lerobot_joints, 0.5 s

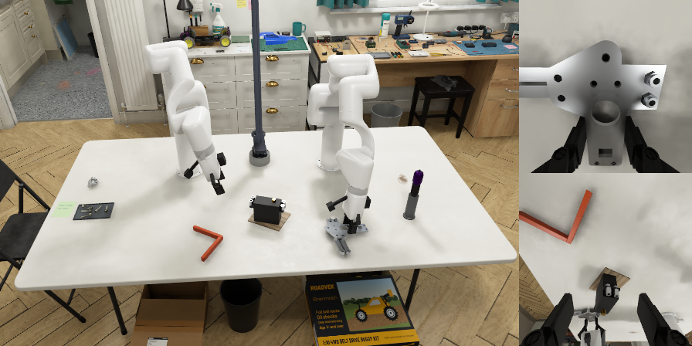R joints 25 -14 -10 139 18 51 95, 432 -173 955, 0 29 -96, -100 0 0, 80. L joints 4 15 -3 138 19 21 79, 515 318 791, 12 -11 -99, -99 -9 -11, 49. Camera 1769 -90 1938, -82 4 -58, 6 100 -2
{"right_j1.pos": 25.3, "right_j2.pos": -13.7, "right_j3.pos": -9.5, "right_j4.pos": 138.9, "right_j5.pos": 18.0, "right_j6.pos": 51.2, "right_j7.pos": 95.1, "right_grip.pos": 90, "left_j1.pos": 3.7, "left_j2.pos": 15.1, "left_j3.pos": -2.7, "left_j4.pos": 137.8, "left_j5.pos": 18.9, "left_j6.pos": 21.0, "left_j7.pos": 78.7, "left_grip.pos": 55}

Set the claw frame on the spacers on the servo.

{"right_j1.pos": 25.8, "right_j2.pos": -14.3, "right_j3.pos": -10.3, "right_j4.pos": 138.8, "right_j5.pos": 19.3, "right_j6.pos": 51.6, "right_j7.pos": 90.8, "right_grip.pos": 90, "left_j1.pos": 4.2, "left_j2.pos": 13.1, "left_j3.pos": -3.4, "left_j4.pos": 137.9, "left_j5.pos": 17.6, "left_j6.pos": 22.9, "left_j7.pos": 79.9, "left_grip.pos": 42}
